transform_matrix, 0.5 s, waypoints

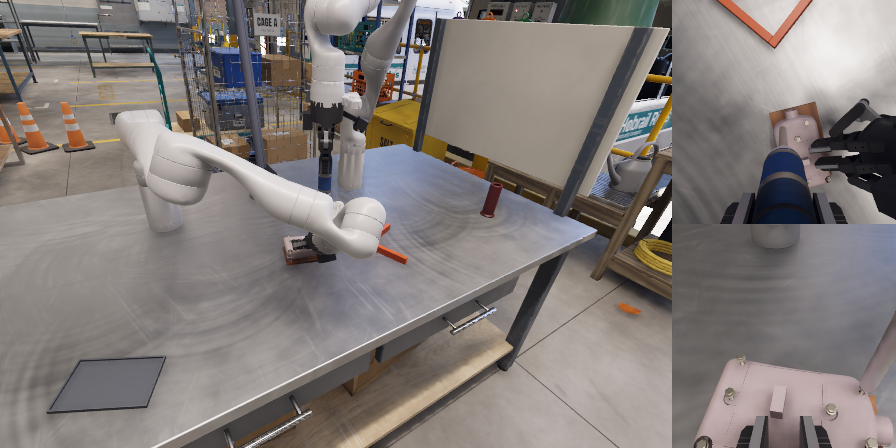R 418 -36 61, -79 10 -61, 13 99 0, 19. L 377 23 253, 1 0 -100, 87 -50 0, 33. Camera 1053 -381 554, -71 47 -52, 52 85 6
right matrix: -0.603 0.125 -0.788 0.418 0.072 0.992 0.102 -0.036 0.794 0.005 -0.608 0.061; gripper: 0.019
left matrix: 0.498 0.867 0.006 0.377 0.867 -0.498 0.001 0.023 0.004 0.005 -1.000 0.253; gripper: 0.033

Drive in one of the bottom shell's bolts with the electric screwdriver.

right matrix: -0.609 0.128 -0.783 0.418 0.079 0.992 0.101 -0.036 0.789 0.000 -0.614 0.052
left matrix: 0.498 0.867 0.006 0.377 0.867 -0.498 0.002 0.024 0.004 0.004 -1.000 0.246; gripper: 0.020
